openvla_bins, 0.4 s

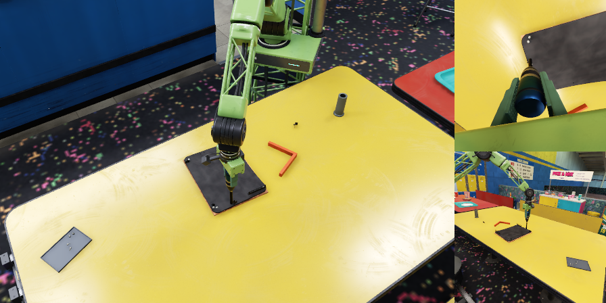R 12 101 1351, 2 68 73, -45 -65 61, 36. Base. Camera 1971, -3 -68 -73

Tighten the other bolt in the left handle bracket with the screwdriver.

129 126 126 128 128 128 0 128 128 128
